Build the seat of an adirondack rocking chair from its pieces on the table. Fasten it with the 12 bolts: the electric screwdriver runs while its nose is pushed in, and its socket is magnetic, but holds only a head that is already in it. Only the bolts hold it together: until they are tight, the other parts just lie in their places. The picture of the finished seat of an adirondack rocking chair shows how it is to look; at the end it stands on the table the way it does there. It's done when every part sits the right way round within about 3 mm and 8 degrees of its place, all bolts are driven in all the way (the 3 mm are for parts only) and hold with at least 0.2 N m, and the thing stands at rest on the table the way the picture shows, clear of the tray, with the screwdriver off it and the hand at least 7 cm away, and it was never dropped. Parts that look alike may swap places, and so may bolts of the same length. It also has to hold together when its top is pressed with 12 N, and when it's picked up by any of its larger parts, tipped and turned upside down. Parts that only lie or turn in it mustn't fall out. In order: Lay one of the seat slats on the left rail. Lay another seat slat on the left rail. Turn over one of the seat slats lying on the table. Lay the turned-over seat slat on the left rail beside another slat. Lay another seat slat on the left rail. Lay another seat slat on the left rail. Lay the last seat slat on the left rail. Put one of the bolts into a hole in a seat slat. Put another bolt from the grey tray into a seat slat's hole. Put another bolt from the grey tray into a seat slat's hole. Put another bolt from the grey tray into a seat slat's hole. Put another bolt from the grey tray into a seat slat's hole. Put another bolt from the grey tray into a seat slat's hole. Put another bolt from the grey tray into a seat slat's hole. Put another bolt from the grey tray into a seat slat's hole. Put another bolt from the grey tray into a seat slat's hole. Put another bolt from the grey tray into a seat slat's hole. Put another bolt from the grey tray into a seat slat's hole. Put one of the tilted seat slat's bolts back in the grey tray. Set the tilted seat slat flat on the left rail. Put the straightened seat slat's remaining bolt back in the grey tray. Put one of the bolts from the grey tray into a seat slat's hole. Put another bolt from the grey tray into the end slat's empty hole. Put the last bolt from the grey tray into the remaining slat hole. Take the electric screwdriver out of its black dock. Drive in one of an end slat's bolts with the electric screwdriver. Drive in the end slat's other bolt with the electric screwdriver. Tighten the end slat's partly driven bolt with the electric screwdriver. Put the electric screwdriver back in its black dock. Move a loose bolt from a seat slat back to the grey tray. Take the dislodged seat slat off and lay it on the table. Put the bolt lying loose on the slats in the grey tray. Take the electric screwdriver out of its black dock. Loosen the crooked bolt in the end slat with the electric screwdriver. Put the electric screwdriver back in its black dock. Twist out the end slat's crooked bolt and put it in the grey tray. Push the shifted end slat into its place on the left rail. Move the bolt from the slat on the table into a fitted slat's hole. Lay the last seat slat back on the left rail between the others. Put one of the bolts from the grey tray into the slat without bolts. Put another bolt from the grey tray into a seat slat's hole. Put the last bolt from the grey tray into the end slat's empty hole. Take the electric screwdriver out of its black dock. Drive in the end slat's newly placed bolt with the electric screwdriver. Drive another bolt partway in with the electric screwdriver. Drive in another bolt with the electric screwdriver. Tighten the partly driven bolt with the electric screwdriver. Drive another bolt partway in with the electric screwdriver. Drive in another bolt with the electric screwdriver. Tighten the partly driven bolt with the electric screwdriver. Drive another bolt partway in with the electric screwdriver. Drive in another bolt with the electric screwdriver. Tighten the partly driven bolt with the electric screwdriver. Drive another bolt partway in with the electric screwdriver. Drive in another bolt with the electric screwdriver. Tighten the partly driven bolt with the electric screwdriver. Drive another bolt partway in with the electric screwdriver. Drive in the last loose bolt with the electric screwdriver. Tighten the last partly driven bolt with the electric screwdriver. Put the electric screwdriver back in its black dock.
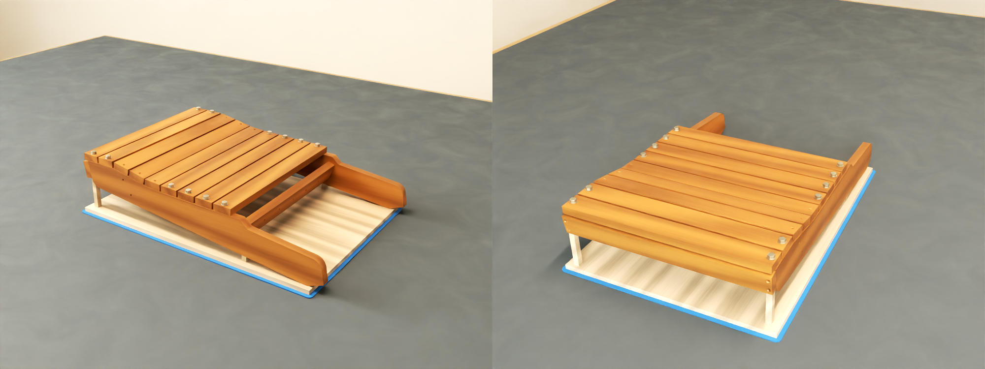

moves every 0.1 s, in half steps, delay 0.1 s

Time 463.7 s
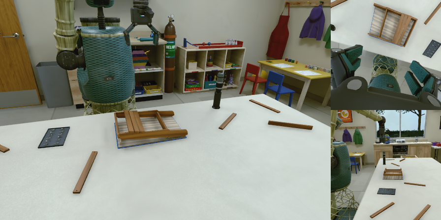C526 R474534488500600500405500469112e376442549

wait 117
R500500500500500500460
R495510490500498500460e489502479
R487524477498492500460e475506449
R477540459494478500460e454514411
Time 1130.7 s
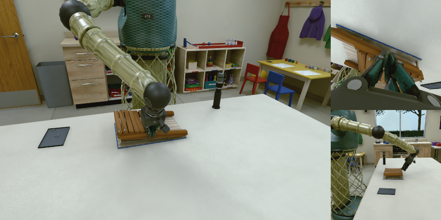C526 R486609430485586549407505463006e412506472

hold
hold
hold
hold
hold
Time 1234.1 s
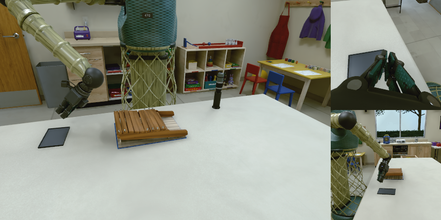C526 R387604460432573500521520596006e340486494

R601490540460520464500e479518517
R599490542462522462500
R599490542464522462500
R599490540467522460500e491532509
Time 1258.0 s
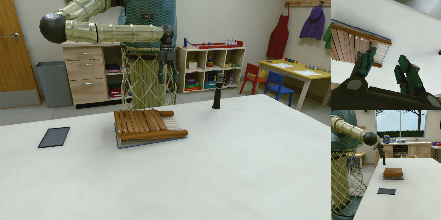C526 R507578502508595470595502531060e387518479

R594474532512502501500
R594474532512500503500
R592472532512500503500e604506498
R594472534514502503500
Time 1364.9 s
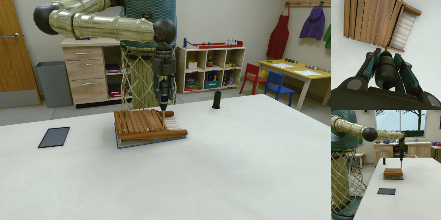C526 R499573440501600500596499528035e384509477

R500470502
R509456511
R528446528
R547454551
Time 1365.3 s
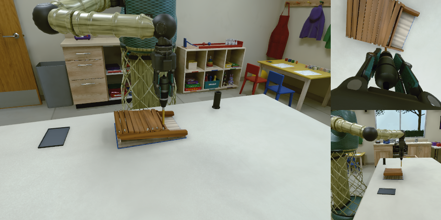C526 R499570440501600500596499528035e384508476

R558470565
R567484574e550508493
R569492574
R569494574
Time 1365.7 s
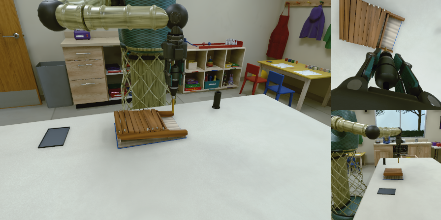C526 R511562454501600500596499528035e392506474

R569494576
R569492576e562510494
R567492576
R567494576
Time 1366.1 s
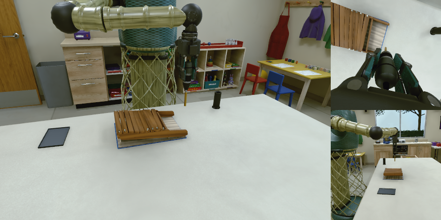C526 R526561470501600500596499528035e405508473

R567492576
R569492578e574510503
R569492576
R571492578
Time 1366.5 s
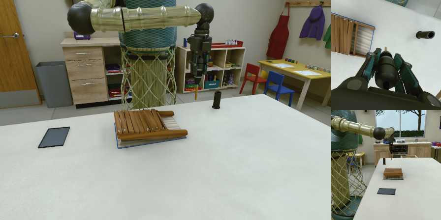C526 R539560484500600500596499528035e421509472

R569492576
R567490576e579508515
R567490574
R567492576
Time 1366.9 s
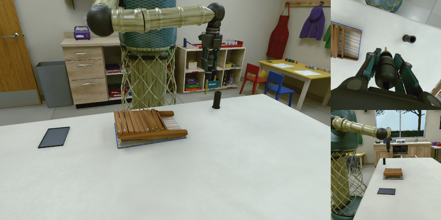C526 R554559500500600500596500528035e438510475

R567494574
R567496576e582508527
R563502572
R550512557
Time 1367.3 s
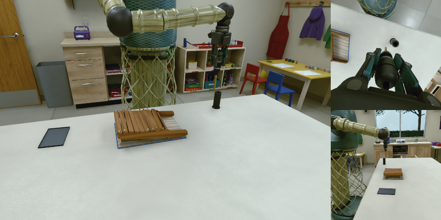C526 R570558519500600500596500528035e457511480

R530524534
R511526513500500498500
R500514502
hold
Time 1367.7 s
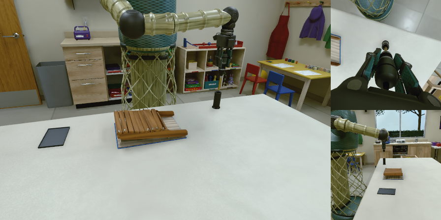C526 R578562527501600500596499528035e465513484

hold
hold
hold
hold
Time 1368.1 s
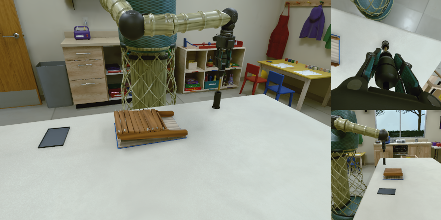C526 R578563527501600500596499528035e465514484

hold
hold
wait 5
R500512500
R498530500
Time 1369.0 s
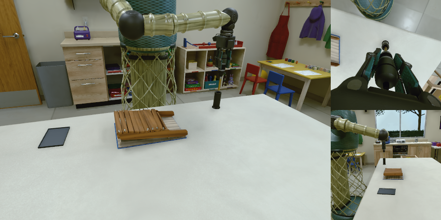C526 R578563527501600500596499528035e465514484

R498548500
R500560500
R500564502e497536510
R500556502
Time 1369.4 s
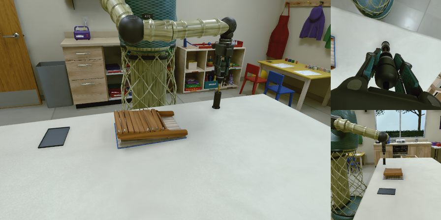C526 R578573527501600500596499528035e464518485

R498544500498500500500
R498534500
R500524502
R500516500
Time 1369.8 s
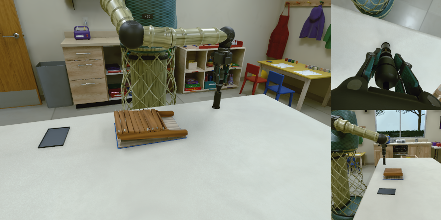C526 R577585527501600499596500528035e464523486

R500512500
R500512500
R500510502
R500508502
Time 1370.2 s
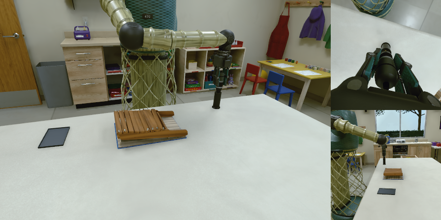C526 R578588527501600499596499528035e464525487

R500504502
hold
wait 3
R500502500502500500525
hold
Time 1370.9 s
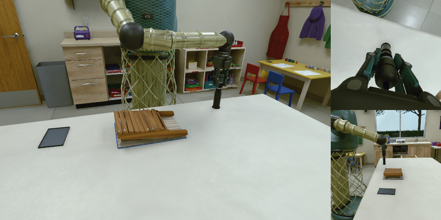C526 R578589527500600499596500528035e464525487

hold
hold
hold
hold
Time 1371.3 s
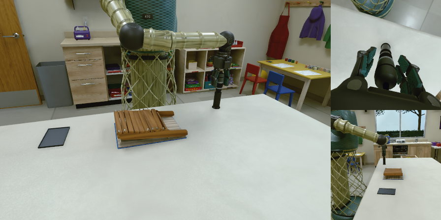C526 R578589527501600500596500528060e464526487

R500498500
R500480500
R500458500
R500432500e501472490
R500412500
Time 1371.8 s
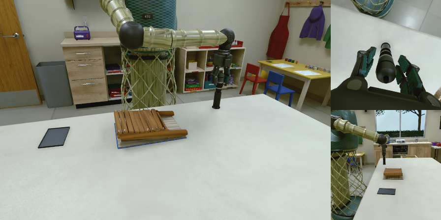C526 R578585527501600500596499528060e464524486

R500404500
R500408500
R500424498e505468492
R500446500
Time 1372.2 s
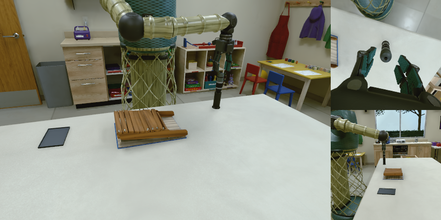C526 R578565527501600500596499528060e465514484

R500472500
hold
hold
hold
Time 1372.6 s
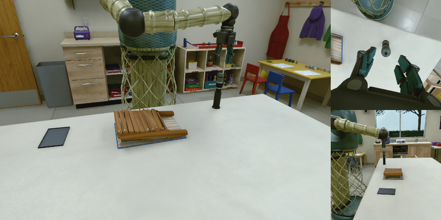C526 R577558527501600500596499528060e465511483

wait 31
R498500496
R485506481498496500500
R470512464498492502500
R454520443495480508500
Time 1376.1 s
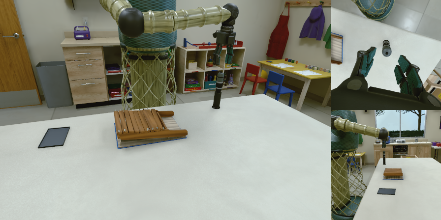C526 R577558526501600500596500529060e464511482

R446524431493468514460
R439526424491460519460e461472480
R439526422491456523462
R437528420494454524500
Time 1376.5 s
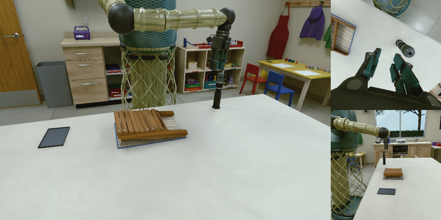C526 R565564511492600494587510549022e455507478

R437528420495454524500
R437526420496454526500
R437526424498456528500e481440485
R437526424500456528500e485432487
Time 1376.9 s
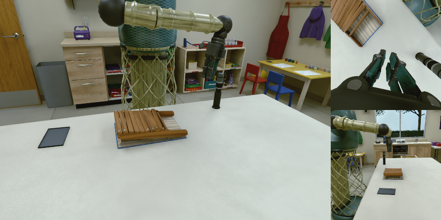C526 R551570494478596485561526574013e448499474

R437524420502456528500
R437524424504458530500
R435526422504458532500
R435526422506458532500
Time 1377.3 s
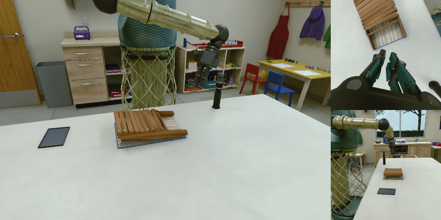C526 R537575477464590476528535590014e445488472

R437524422506460532500
R437524422508462534500
R437526422510462535500
R439526422512462535500
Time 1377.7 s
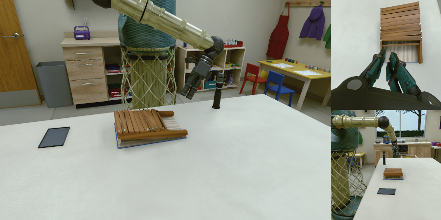C526 R523581460451581468491532594013e442483471

R439526424512464537500e502498500
R439526424512466537500
R439528426514468535500
R441530423514474531500
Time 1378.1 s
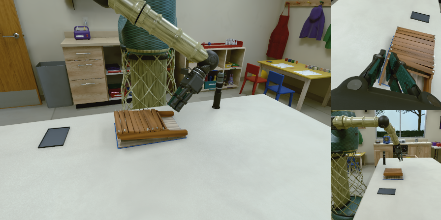C526 R509587443440570461460516590014e443482471

R450546437510480525500
R470566462505490514500
R487578483502496504500
R498568496
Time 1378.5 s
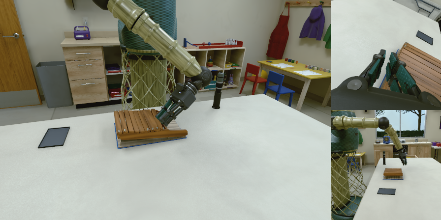C526 R499597429434562457445500584013e444487472

R502546502
R502522504
hold
hold
